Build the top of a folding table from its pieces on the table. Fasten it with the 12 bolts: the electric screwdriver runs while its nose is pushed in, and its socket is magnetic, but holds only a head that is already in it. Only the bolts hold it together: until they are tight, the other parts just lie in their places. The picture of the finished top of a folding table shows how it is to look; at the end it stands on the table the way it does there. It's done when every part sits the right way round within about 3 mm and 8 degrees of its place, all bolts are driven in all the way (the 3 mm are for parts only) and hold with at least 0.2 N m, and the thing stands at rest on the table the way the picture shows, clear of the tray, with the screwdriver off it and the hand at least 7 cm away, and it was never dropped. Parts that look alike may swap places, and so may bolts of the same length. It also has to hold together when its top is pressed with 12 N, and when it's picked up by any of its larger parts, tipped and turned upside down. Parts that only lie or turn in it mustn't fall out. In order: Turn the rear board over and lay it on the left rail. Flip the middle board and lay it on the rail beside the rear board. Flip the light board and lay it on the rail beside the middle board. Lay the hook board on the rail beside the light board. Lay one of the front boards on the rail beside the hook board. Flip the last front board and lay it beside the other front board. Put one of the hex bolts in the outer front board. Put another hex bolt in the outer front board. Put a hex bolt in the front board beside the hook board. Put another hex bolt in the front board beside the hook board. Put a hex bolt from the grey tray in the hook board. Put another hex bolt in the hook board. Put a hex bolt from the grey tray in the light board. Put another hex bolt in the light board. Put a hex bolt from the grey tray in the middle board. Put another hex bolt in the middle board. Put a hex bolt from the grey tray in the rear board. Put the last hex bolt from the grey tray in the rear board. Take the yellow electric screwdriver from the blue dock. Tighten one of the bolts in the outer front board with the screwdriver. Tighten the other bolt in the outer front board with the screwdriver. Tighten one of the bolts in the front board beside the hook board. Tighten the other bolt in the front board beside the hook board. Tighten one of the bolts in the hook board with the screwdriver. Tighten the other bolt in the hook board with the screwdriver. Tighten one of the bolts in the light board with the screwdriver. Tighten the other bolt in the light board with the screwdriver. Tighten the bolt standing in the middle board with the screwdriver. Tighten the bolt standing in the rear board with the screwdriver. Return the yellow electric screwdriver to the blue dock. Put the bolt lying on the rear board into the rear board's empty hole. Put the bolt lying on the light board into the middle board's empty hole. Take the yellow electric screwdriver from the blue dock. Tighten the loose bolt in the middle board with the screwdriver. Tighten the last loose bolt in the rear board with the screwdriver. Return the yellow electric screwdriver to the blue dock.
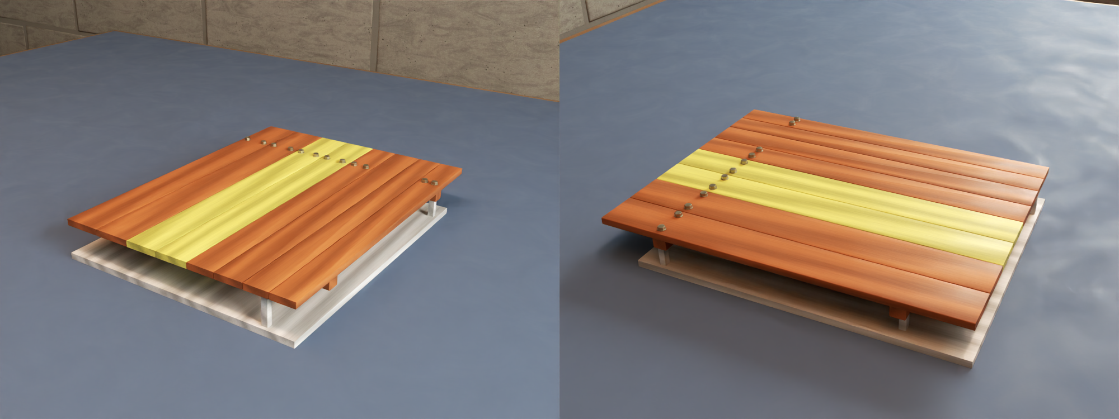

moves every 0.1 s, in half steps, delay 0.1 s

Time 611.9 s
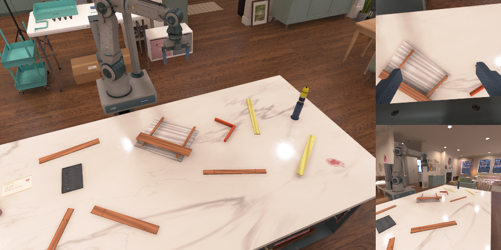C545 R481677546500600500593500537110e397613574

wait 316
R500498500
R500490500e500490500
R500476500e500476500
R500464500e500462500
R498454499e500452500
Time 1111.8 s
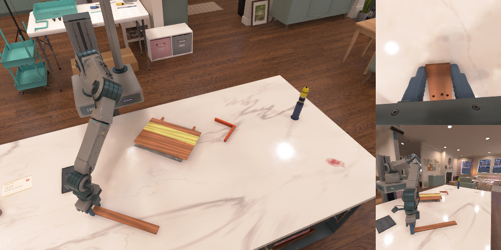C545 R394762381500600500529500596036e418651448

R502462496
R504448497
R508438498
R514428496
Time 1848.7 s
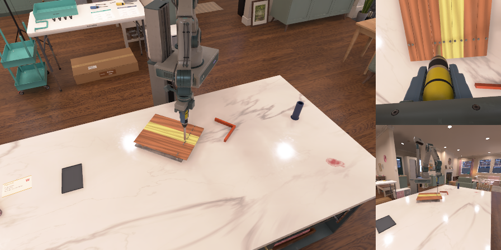C545 R492708469499600500539500592032e495591534

hold
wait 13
R499504502
R496518505
R494530508501500498500
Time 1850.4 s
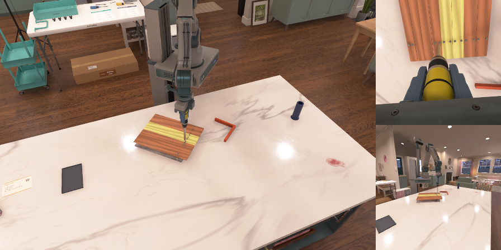C545 R492709469499600500539500592032e495592534

R495526507
hold
hold
hold
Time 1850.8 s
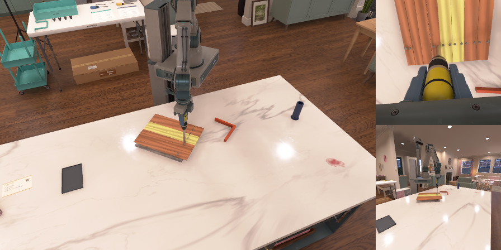C545 R491714470500600501539499592032e494593532

hold
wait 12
R499502502
R499506502
R500508500
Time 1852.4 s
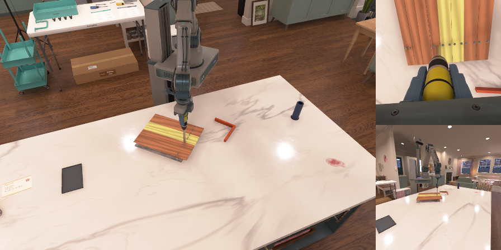C545 R491714470500600501539499592032e494593532

R500508500
R500508500
R499510502
hold
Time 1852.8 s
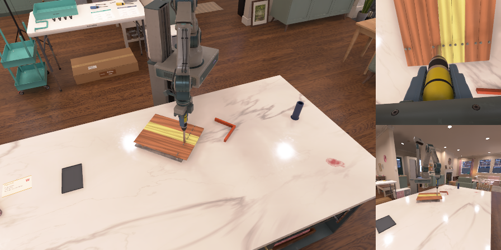C545 R491715470500600500539500592032e494594531

R500508500
hold
R501508503
R501508503
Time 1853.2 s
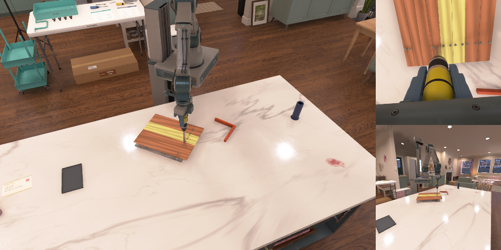C545 R491716470500600501539500592032e494595531

hold
R500508500
hold
R497508501
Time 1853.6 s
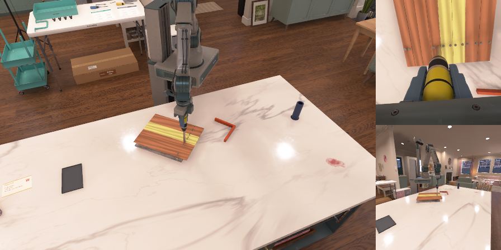C545 R491716470500600500539500592032e494595531

hold
R499508502
hold
hold
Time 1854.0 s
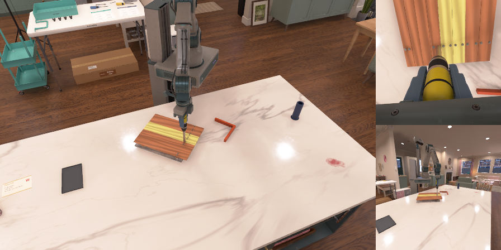C545 R491716470500600500539500592032e494595531

R500508500
R499510502
hold
R499508502
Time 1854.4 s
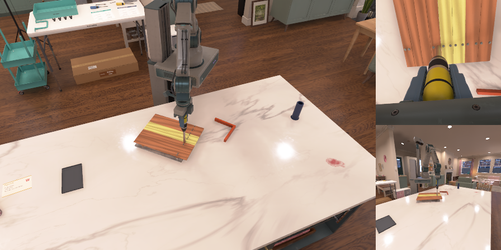C545 R491717470500600500539500592032e494595531

hold
hold
hold
R500508500
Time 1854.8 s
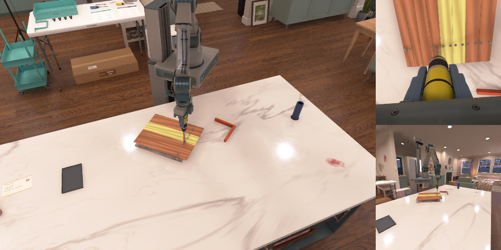C545 R491717470500600500539500592032e494595531

R500510500
hold
R499508502
hold
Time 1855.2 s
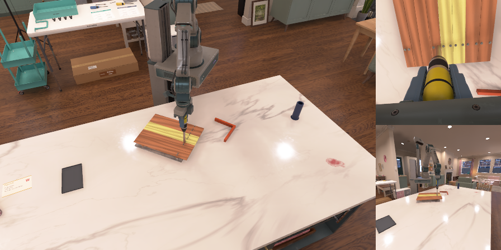C545 R491717470500600501539499592032e494595530

hold
hold
hold
R499510502
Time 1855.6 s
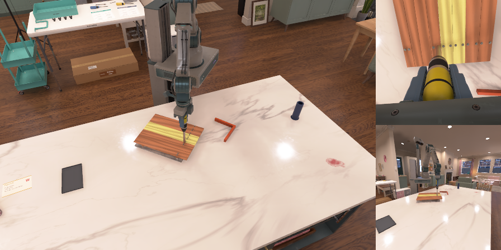C545 R491717470500600500539500592032e494595530

hold
hold
hold
hold
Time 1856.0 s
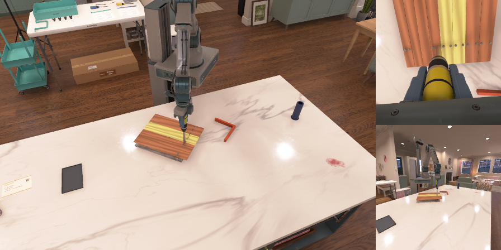C545 R491717470500600500539500592032e494595530

hold
hold
hold
hold
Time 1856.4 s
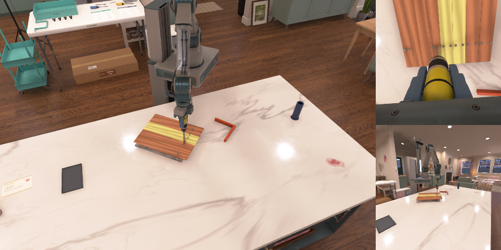C545 R491717470500600500539500592032e494595530

R500510500
hold
R499508502
hold
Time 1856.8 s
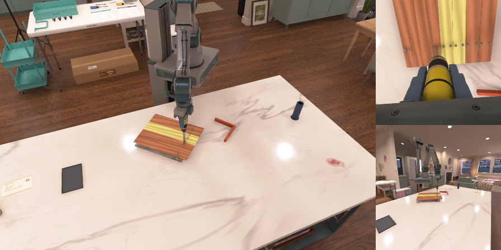C545 R491717470500600501539499592032e494595530

hold
R500508500
hold
hold
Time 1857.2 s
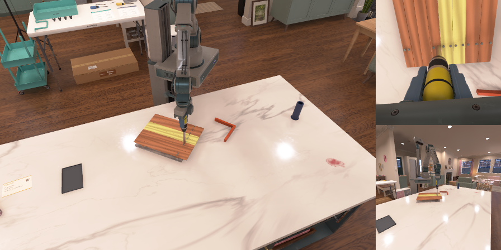C545 R491717470500600501539499592032e494595530

hold
R499510502
hold
R499508502
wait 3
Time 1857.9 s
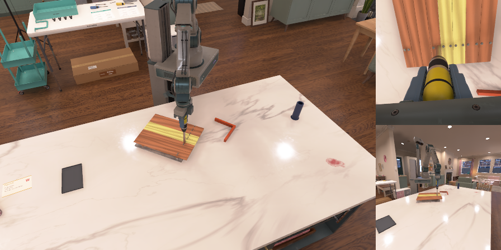C545 R491718470500600500539500592032e494595530

hold
hold
hold
hold
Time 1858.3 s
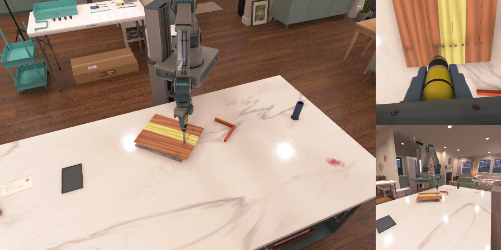C545 R491718470500600500539500592032e494595530

R500510500
hold
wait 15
R498504504
R500496506497500501500
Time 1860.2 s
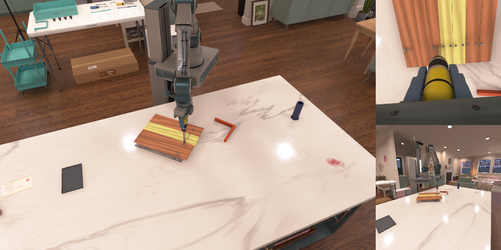C545 R491718470500600501539499592032e494596530

R499492513496500500500
R501496518493500501500
R502498520490500503500
R503498523488500504500
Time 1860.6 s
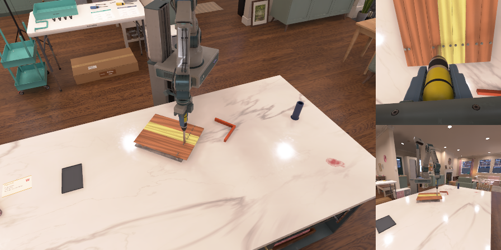C545 R491717472500600496539504592032e494593533

R503500523488500504500
R501502524486502503500
R501502524486502503500
R501502524486500503500
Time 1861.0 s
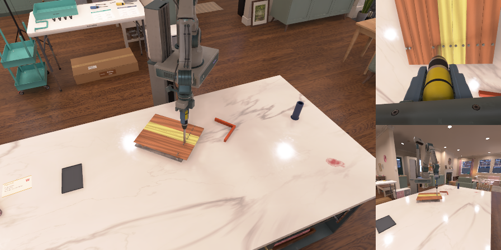C545 R492717476498599484539516591032e496589538

R502504522488500504500
R502506522488502504500
R503508523488502504500
R502508520488502504500
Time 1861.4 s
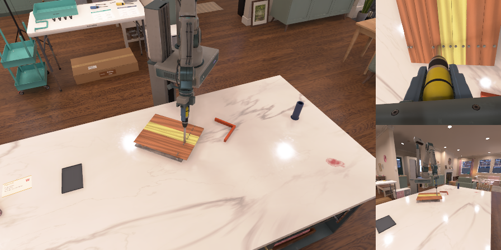C545 R492718481496596471539528588032e498586542

R502502516490502503500
R499494508493502501500
R499484502
R498478499497500501500
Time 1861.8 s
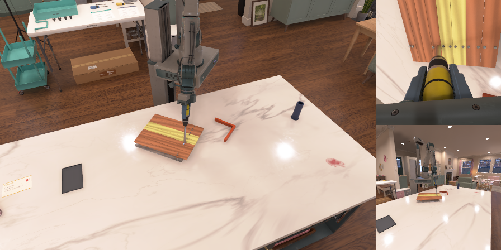C545 R493719484494593463540536585032e502585543

R499478491502500501500
R498478478511498500500
R497478466520498498500
R495478459528498496500
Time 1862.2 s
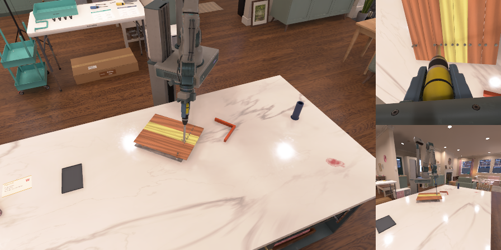C545 R492715482494594467539533586032e501584545

R494478456530498495500
R496478453530498495500
R495480455529500497500
R495486459525500497500
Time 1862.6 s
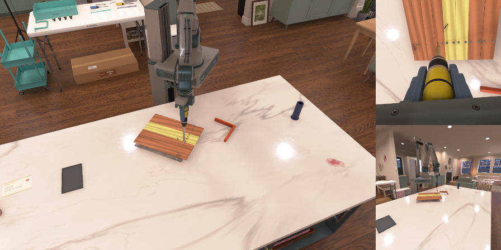C545 R491710473497599487539513591032e496587540

R497492471518500499500
R499496487
hold
hold
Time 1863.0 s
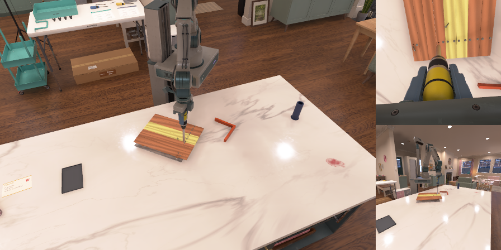C545 R491708466499600501539500592032e495593533

hold
hold
hold
hold
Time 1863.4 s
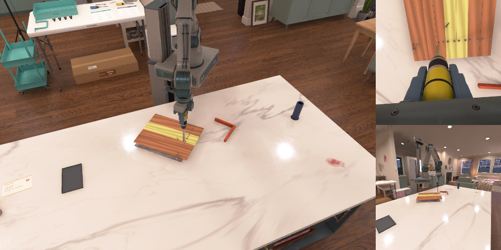C545 R491708466498600501539500592032e495593533

hold
hold
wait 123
R499498497
R496498490
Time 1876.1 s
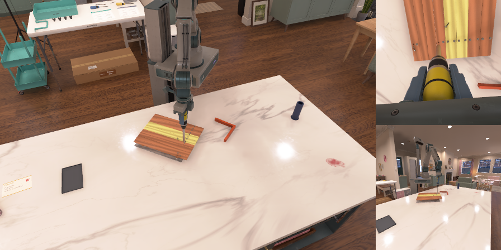C545 R491708466498600501539500592032e495593533

R493498480
R486498466
R481498457
R477498451
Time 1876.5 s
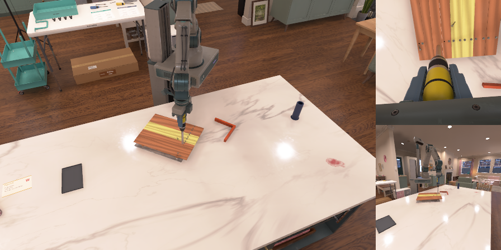C545 R489708461498600501539500592032e494595531

R478498454
R483498463
R489500474
R495498487500500500500
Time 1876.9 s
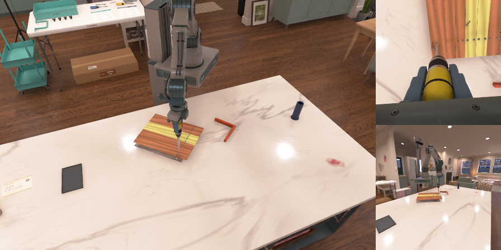C545 R484708452499600501539500592032e492601525

hold
hold
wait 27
R499500502
R497512503
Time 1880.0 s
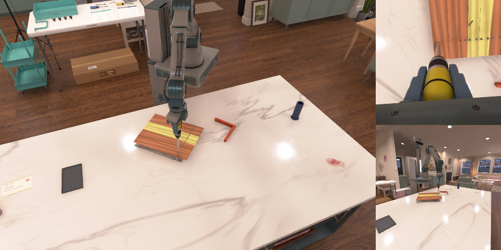C545 R484708451499600501539500592032e491602524

R491528505501500498500
R491528505
R497514503
R499502502
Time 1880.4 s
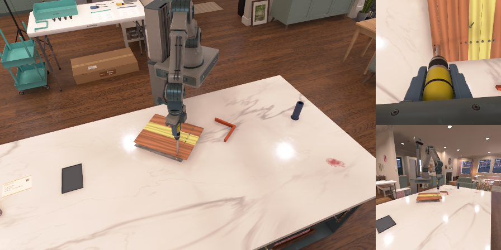C545 R483713452499600501539499592032e490604523

hold
hold
hold
hold
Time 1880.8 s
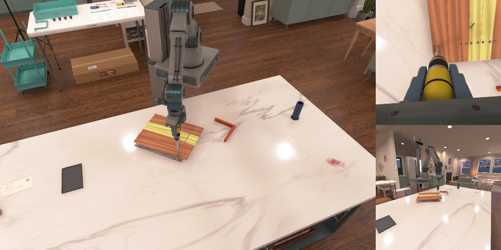C545 R483714452499600501539499592032e490604523

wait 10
R500500500
R500504500
R500508500
R502510501
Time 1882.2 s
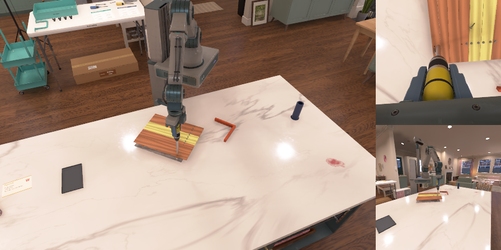C545 R483714452499600501539499592032e490604522

R501510503
R499512502
hold
hold
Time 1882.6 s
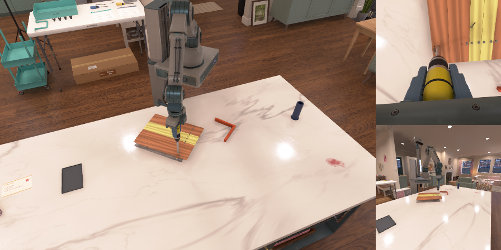C545 R483715452500600501539499592032e490605522

hold
R499506502
R499508502
hold
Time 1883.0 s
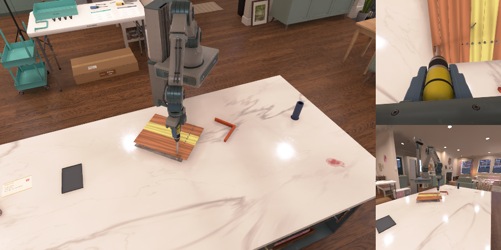C545 R483716452499600501539500592032e490605522

R499508502
R500508500
R500510500
hold
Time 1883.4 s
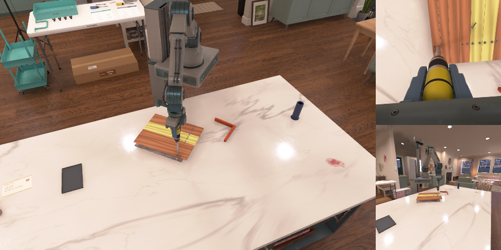C545 R483716452500600501539499592032e490605522

hold
hold
hold
R500510500
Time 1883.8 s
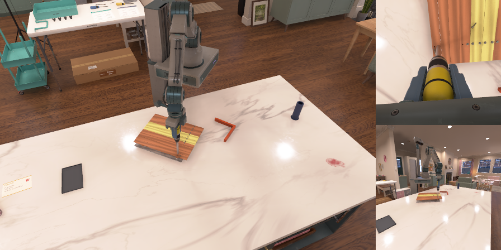C545 R483716452500600501539499592032e490605521

hold
hold
R501510503
hold
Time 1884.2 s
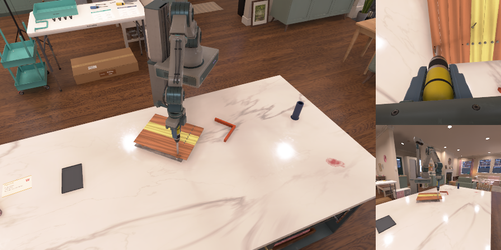C545 R483716452500600501539499592032e490606521

hold
hold
R500510500
hold
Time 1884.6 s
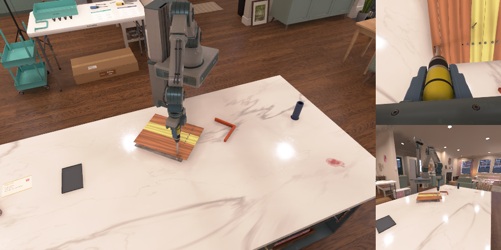C545 R483717452499600501539499592032e490605521

hold
hold
R499510502
hold
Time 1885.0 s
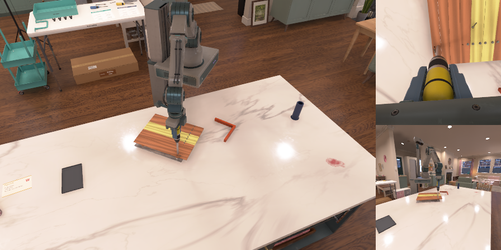C545 R483717452499600501539499592032e490606521

hold
hold
R500510500
hold
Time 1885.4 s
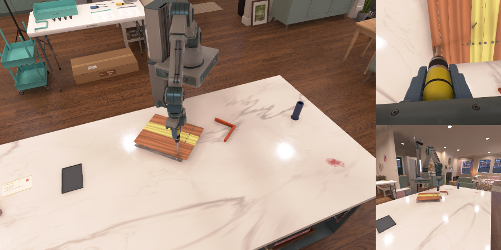C545 R483717452500600501539499592032e490606521

hold
R501510503
hold
hold
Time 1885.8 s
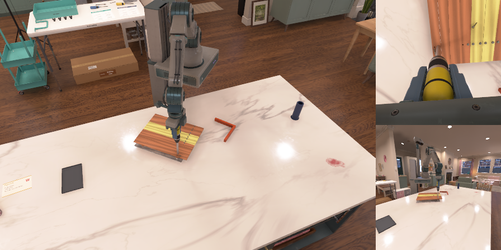C545 R483717452499600501539499592032e490606521

R500510500
hold
hold
hold
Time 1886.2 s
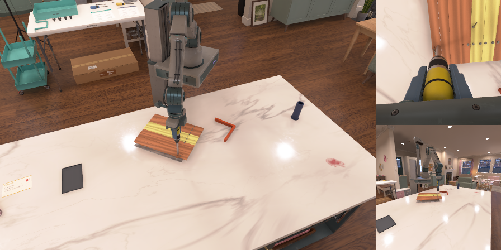C545 R483717452499600501539499592032e490606521

R499510502
hold
hold
R500510500
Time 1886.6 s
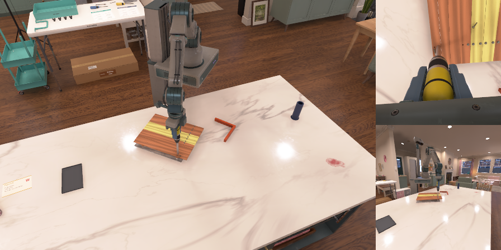C545 R483717452500600501539499592032e490606521

hold
hold
hold
R499510502
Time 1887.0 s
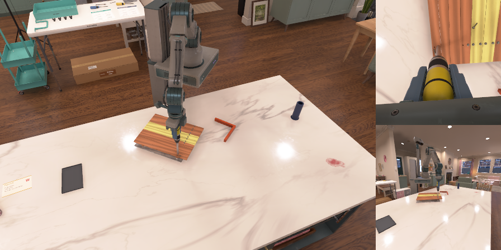C545 R483717452499600501538499592032e490606521

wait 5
R500512500
hold
R500510500
hold
